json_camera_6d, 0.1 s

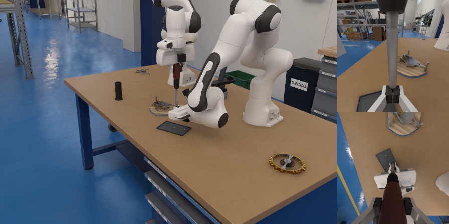R 39 -199 1500, 2 93 36, 83 -22 52, 35. L 45 -18 1569, -69 -20 70, 72 -26 64, 2. Camera 713, 2 -92 -40
{"right": {"position": [0.039, -0.199, 1.500], "rotation": [-0.562, -0.284, 0.777, 0.827, -0.218, 0.518], "gripper": 0.035}, "left": {"position": [0.045, -0.018, 1.569], "rotation": [-0.055, -0.943, -0.327, 0.724, -0.263, 0.638], "gripper": 0.002}}

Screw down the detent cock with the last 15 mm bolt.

{"right": {"position": [0.039, -0.199, 1.500], "rotation": [-0.561, -0.284, 0.777, 0.827, -0.218, 0.518], "gripper": 0.000}, "left": {"position": [0.045, -0.020, 1.569], "rotation": [-0.052, -0.943, -0.329, 0.722, -0.263, 0.639], "gripper": 0.000}}
